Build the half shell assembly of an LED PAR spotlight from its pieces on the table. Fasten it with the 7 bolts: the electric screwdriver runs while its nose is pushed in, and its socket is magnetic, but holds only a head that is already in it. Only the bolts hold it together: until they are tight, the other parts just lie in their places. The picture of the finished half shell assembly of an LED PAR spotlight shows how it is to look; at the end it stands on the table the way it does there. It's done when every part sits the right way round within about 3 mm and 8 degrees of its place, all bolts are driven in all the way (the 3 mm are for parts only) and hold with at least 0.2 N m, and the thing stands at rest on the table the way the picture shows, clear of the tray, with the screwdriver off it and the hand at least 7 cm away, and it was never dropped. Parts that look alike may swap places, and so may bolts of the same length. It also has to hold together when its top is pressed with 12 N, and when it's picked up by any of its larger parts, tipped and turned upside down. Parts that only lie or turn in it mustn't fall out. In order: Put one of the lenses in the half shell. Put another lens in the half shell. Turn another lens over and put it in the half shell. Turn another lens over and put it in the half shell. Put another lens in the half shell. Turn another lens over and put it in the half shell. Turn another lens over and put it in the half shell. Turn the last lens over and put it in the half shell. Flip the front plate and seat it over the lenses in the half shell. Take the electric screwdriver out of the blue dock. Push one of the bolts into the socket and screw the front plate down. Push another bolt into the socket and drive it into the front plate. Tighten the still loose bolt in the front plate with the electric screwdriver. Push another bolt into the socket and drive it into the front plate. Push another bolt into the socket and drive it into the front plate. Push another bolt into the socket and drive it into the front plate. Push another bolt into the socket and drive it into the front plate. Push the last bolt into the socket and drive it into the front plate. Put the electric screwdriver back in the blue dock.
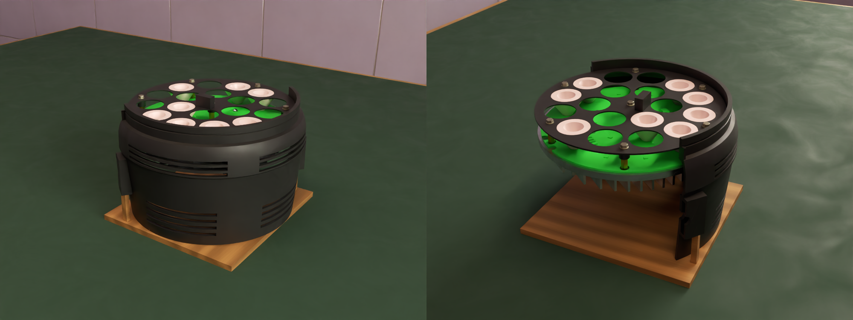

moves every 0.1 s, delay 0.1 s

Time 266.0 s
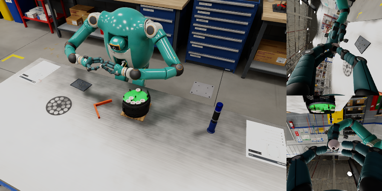C542 R425688541591502459541498591033t500475630i512525631m488525631e346700635 L436687536410507543517596520011t500514646i512486647m488486647e560689535

R458510513513501506500 L528496480482502479500
R453513513517502509500 L529496478479503476500
R451515512519502510500 L529497478478504474500
R450515512519503509500 L528501479478505473500
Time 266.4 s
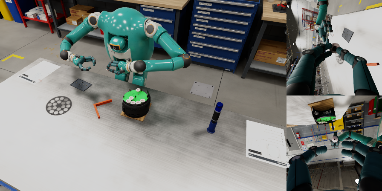C542 R407693546589520460544484588033t500475630i512525631m488525631e338688643 L448687527419545538546588494011t500514646i512486647m488486647e566663527

R450515513519504509500e483463513 L527505479478505473500
R450515512519505510500 L525511480479506473500
R451514511519506510500 L522516481480507472500
R450515512519507511500e490468505 L521520482481508471500
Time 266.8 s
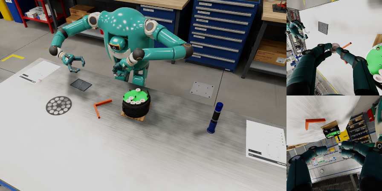C542 R385700551582543463553467578033t500475630i512525631m488525631e332674648 L461691518448582523575557465010t500514646i512486647m488486647e562649522

R450515513518507511500 L521521483482508471500
R451515513517508511500e494473502 L520521484484508472500
R452515512517509511500 L517520486486508474500i500504499m500504499
R452516512517509511500 L514517489489506479500t500498499
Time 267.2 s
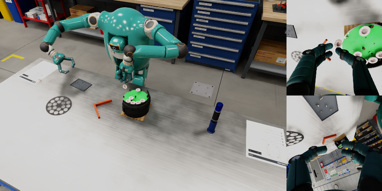C542 R363707557569565468567458561033t500475630i512525631m488525631e329662649 L470700510488599504584512447003t500510644i512490646m488489646e550647515

R502499499499500500500 L499499500501500501500
R523491494492496495500 Li500501500m500501500
Lt500499500
hold
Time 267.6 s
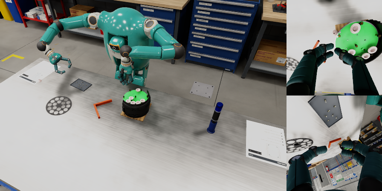C542 R361708557568567469569457559033t500475630i512525631m488525631e329663649 L471701509492600502584508446000t500509644i512491646m488491646e550647515

L499501501500500500500i500501500m500501500
Lt500499500
R501500500
L500500500t500499500i500501500m500501500
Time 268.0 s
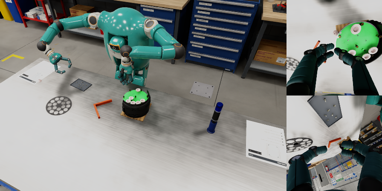C542 R361708557568567469569457559033t500475630i512525631m488525631e329663649 L471701509492600502584508446000t500508644i512492646m488492646e550647515

hold
Lt500499500i500501500m500501500
hold
Li500501500m500501500
Lt500499500
hold
Li500501500m500501500
hold
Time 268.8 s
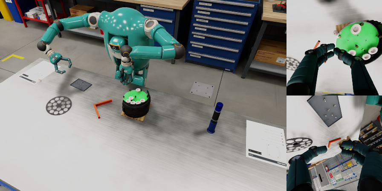C542 R361708557568566469569457559033t500475630i512525631m488525631e329663649 L471701509492600502584508446000t500505644i512495646m488494646e550647515

Lt500499500
Li500501499m500501500
hold
Lt500499500i500501500
Li500501500
hold
Li500502500m500501500
hold
Li500502499m500502499
Lt500498499i500502499
hold
hold
Lt500498500m500501500
hold
hold
Lt500498499m500502499
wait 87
R502500499 L501498500
R507501495501499500500 L506493501500502500500t500501500i500499500m500499500
R514502490502499500500 L512486503499505499500t500506501i500495501m500495501
